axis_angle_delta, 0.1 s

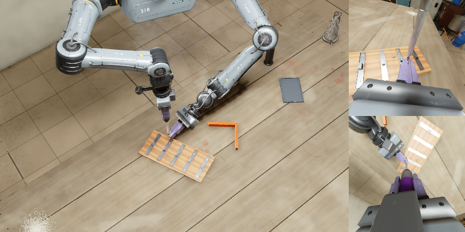R 400 -101 249, 0 1 -100, 99 -17 0, 34. L 395 -87 64, 30 -84 -46, -94 -34 0, 2. Base. Camera 1356 -250 1563, -57 11 -81, 28 96 -7

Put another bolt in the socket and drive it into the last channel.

right position: 0.0 0.0 0.1; gripper: 0.0
left position: 0.0 0.0 0.0; gripper: 0.0
base: 0.0 0.0 0.0
